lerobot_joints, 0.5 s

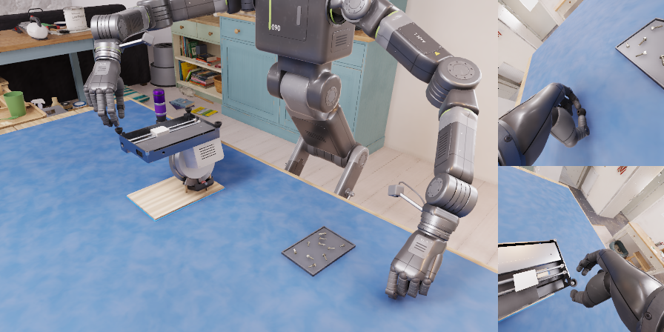R joints 81 23 -79 63 84 -55 -1, 630 -66 235, -4 6 -100, 77 64 1, 38, tips 15 20 125, 24 74 125, 6 73 125, -10 40 66, -21 39 60. L joints 20 65 -38 52 108 -31 -43, 420 628 -5, 0 0 -100, -100 0 0, 6, tips 18 -33 106, 18 -62 107, 6 -45 63, -10 -42 57, -22 -41 52. Torso joints 344. Base. Camera 1058 834 621, -62 -62 -49, -71 70 0
{"right_j1.pos": 81.5, "right_j2.pos": 22.9, "right_j3.pos": -79.4, "right_j4.pos": 63.1, "right_j5.pos": 83.6, "right_j6.pos": -55.2, "right_j7.pos": -0.7, "right_grip.pos": 40, "right_thumb_x.pos": 15.1, "right_thumb_y.pos": 20.3, "right_thumb_z.pos": 124.7, "right_index_x.pos": 23.6, "right_index_y.pos": 73.7, "right_index_z.pos": 125.0, "right_middle_x.pos": 6.5, "right_middle_y.pos": 73.0, "right_middle_z.pos": 125.0, "right_ring_x.pos": -9.9, "right_ring_y.pos": 40.0, "right_ring_z.pos": 66.0, "right_little_x.pos": -21.1, "right_little_y.pos": 39.0, "right_little_z.pos": 59.5, "left_j1.pos": 19.8, "left_j2.pos": 65.5, "left_j3.pos": -37.9, "left_j4.pos": 52.2, "left_j5.pos": 107.8, "left_j6.pos": -31.1, "left_j7.pos": -42.8, "left_grip.pos": 6, "left_thumb_x.pos": 17.6, "left_thumb_y.pos": -32.6, "left_thumb_z.pos": 106.0, "left_index_x.pos": 17.9, "left_index_y.pos": -62.3, "left_index_z.pos": 107.0, "left_middle_x.pos": 6.1, "left_middle_y.pos": -44.6, "left_middle_z.pos": 63.3, "left_ring_x.pos": -10.4, "left_ring_y.pos": -42.3, "left_ring_z.pos": 56.7, "left_little_x.pos": -21.6, "left_little_y.pos": -41.2, "left_little_z.pos": 51.5, "t1.pos": 344.1, "forward.pos": 0.0, "left.pos": 0.0, "turn_left.pos": 0.0}

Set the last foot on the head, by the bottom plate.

{"right_j1.pos": 81.2, "right_j2.pos": 23.7, "right_j3.pos": -78.2, "right_j4.pos": 64.1, "right_j5.pos": 84.9, "right_j6.pos": -55.1, "right_j7.pos": 0.1, "right_grip.pos": 38, "right_thumb_x.pos": 15.1, "right_thumb_y.pos": 21.3, "right_thumb_z.pos": 123.7, "right_index_x.pos": 23.6, "right_index_y.pos": 72.7, "right_index_z.pos": 125.0, "right_middle_x.pos": 6.5, "right_middle_y.pos": 72.0, "right_middle_z.pos": 125.0, "right_ring_x.pos": -10.0, "right_ring_y.pos": 40.3, "right_ring_z.pos": 65.6, "right_little_x.pos": -21.5, "right_little_y.pos": 39.8, "right_little_z.pos": 59.1, "left_j1.pos": 19.9, "left_j2.pos": 68.7, "left_j3.pos": -38.9, "left_j4.pos": 56.6, "left_j5.pos": 106.2, "left_j6.pos": -31.6, "left_j7.pos": -37.1, "left_grip.pos": 0, "left_thumb_x.pos": 18.4, "left_thumb_y.pos": -36.4, "left_thumb_z.pos": 104.8, "left_index_x.pos": 18.0, "left_index_y.pos": -59.0, "left_index_z.pos": 106.0, "left_middle_x.pos": 6.1, "left_middle_y.pos": -44.7, "left_middle_z.pos": 63.2, "left_ring_x.pos": -10.6, "left_ring_y.pos": -42.5, "left_ring_z.pos": 56.5, "left_little_x.pos": -21.0, "left_little_y.pos": -40.8, "left_little_z.pos": 52.0, "t1.pos": 344.0, "forward.pos": 0.0, "left.pos": -0.2, "turn_left.pos": 0.0}
